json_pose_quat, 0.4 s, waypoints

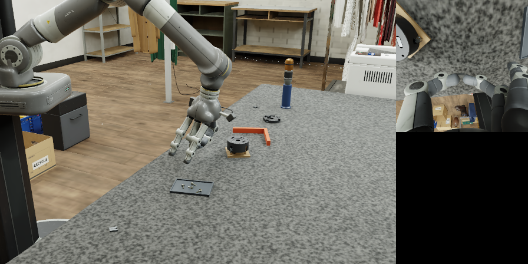R 666 -54 810, -16 4 -99, -49 -87 4, 6, tips 0 -17 158, 30 106 171, 0 12 160, -30 105 171. Base. Camera 798 -1292 1339, -10 93 -36, 99 11 0
{"arm": {"position": [0.666, -0.054, 0.810], "rotation": [0.001, 0.964, -0.252, -0.085], "gripper": 0.006, "thumb": [0.000, -0.017, 0.158], "index": [0.030, 0.106, 0.171], "middle": [0.000, 0.012, 0.160], "ring": [-0.030, 0.105, 0.171]}, "base": [0.000, 0.000, 0.000]}

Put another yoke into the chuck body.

{"arm": {"position": [0.699, -0.036, 0.822], "rotation": [0.017, 0.999, -0.025, -0.018], "gripper": 0.000, "thumb": [0.000, -0.015, 0.157], "index": [0.030, 0.106, 0.170], "middle": [0.000, 0.009, 0.158], "ring": [-0.030, 0.106, 0.170]}}
